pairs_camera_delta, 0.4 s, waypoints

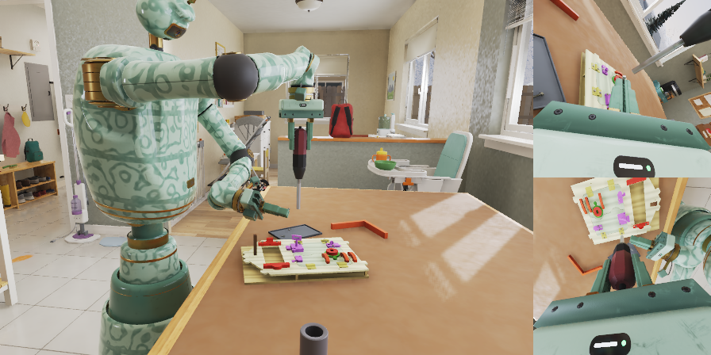R 90 -87 943, -1 98 21, -99 2 -12, 34. L 51 101 1002, 91 22 -34, -21 -47 -86, 2. Base. Camera 410, 0 -98 -20

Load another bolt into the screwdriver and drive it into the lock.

R: position x=+0 y=-1 z=+0 grip=-10 | L: position x=+1 y=+1 z=-7 rotation rx=+32.4 ry=+3.9 rz=-15.2 grip=-1 | base forward=+0 left=+0 turn_left=+0.0
